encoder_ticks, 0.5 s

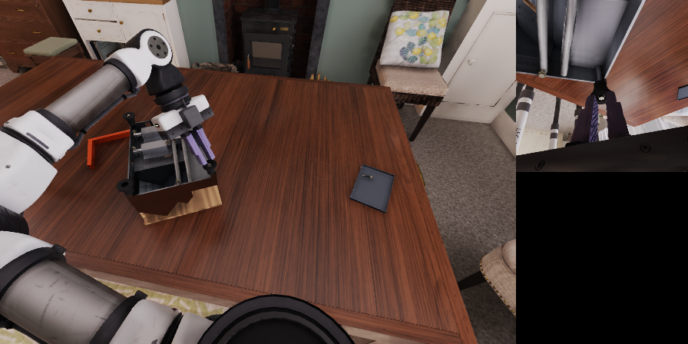R joints -86 101 81 98 49 104 -78, 602 203 167, -24 -42 -88, 86 -51 1, 12. Torso joints 514. Base. Head 11 48. Camera 247 15 543, 66 13 -74, 19 -98 0
1074,3202,2970,3162,2604,3230,1157,12,514,0,0,2048,2171,2595

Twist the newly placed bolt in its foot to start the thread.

1072,3229,2984,3153,2582,3220,1171,12,513,0,0,2048,2171,2595
